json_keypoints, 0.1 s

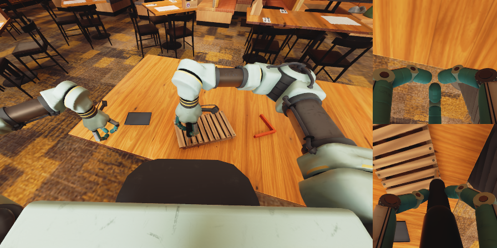R 388 0 171, 0 0 -100, -86 50 0, 21, tips 0 -17 146, 22 12 146, -12 7 146. L 403 381 90, 0 0 -100, 47 -88 0, 11, tips 0 14 132, 12 -7 132, -12 -7 132. Base. Camera 98 4 603, 59 1 -81, 2 -100 0
{"right": {"points": [388.3, 0.7, 291.4, 406.1, -10.3, 171.5, 370.2, 10.6, 171.4], "thumb": [0.0, -16.7, 145.6], "index": [22.2, 11.9, 145.8], "middle": [-12.4, 7.2, 145.6]}, "left": {"points": [403.2, 381.1, 209.7, 410.6, 367.2, 89.8, 396.0, 394.8, 89.7], "thumb": [0.0, 13.6, 132.3], "index": [11.7, -6.8, 132.4], "middle": [-12.0, -6.8, 132.4]}, "base": [0.0, 0.0, 0.000]}

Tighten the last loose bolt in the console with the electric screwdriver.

{"right": {"points": [388.1, 0.4, 289.2, 399.4, -6.6, 169.2, 376.6, 6.6, 169.2], "thumb": [1.0, 2.3, 135.6], "index": [-4.8, -3.1, 129.8], "middle": [11.5, -3.7, 129.6]}, "left": {"points": [403.2, 381.1, 209.8, 410.6, 367.2, 89.8, 395.9, 394.9, 89.8], "thumb": [0.0, 13.0, 132.2], "index": [11.5, -6.8, 132.2], "middle": [-11.3, -6.3, 132.6]}, "base": [0.0, 0.2, 0.000]}
